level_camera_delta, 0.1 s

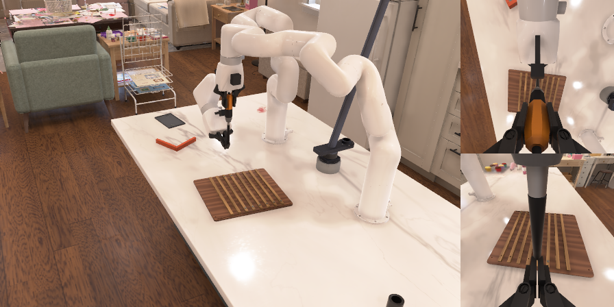R 0 845 1597, 40 50 -77, -89 0 -46, 2. L 11 654 1575, -2 100 1, 89 1 46, 27. Camera 1740, 1 49 87, 100 -2 0

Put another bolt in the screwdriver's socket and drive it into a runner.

R500500500500500500505 L500500500500500500475
